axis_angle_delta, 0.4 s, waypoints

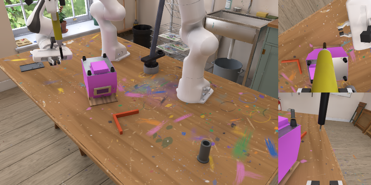R 568 -139 201, 21 95 -22, 97 -17 16, 12. L 568 -56 454, 0 -1 -100, -49 -87 0, 34. Camera 1031 974 735, -58 -61 -54, -73 69 0

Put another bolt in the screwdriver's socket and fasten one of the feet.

right position: -1.4 -9.1 -3.4; rotation: -0.55 -0.76 0.34 40.9
left position: -6.0 5.2 -0.5; rotation: 0.01 -0.08 -1.00 23.9; gripper: 0.0
